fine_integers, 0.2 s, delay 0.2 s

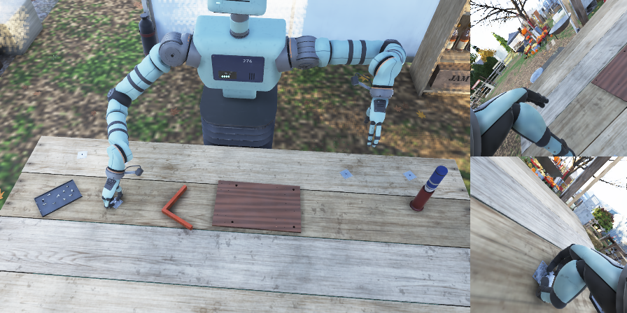R 519 -417 759, 1 0 -100, 90 -44 1, 5, tips 15 27 90, 15 52 91, 5 37 62. L 376 436 1064, 0 0 -100, -100 0 0, 81, tips 13 10 103, 18 -89 104, 3 -89 105. Base. Camera 1201 86 1905, -63 -6 -77, -9 100 0
51934,-41689,75870,26634,16544,35,487,1481,2687,9050,1487,5182,9150,507,3686,6205,37635,43620,106446,-22214,22214,-7,8060,1268,1030,10332,1783,-8900,10427,343,-8949,10526,0,0,0

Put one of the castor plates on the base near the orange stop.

51910,-41728,75719,26648,16548,9,0,1475,3125,8931,1570,4780,9100,499,3694,6168,37652,43597,106453,-22220,22212,-7,8060,1268,1030,10332,1783,-8900,10427,343,-8949,10526,-1,1,0
